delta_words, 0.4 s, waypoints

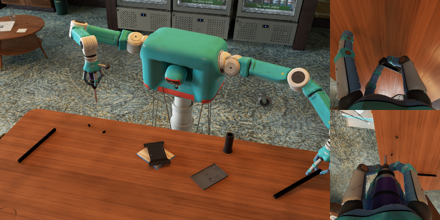R -353 892 1483, 1 100 0, -90 1 -43, 27, tips 0 -18 123, 20 0 122, 0 23 122, -20 0 122. L 707 1109 1083, -19 98 -9, 47 1 -88, 10, tips 0 13 123, 83 0 118, 0 -10 123, -83 0 118. Base. Camera 1156, 0 58 81, 100 -1 0

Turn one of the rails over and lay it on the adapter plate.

R up 1 close 15t499527483i462502470m498458465r540501466 L right 3 down 15 away 2 tipaway 0 close 9t500497498i500500500m500506497r500500500 B500500500
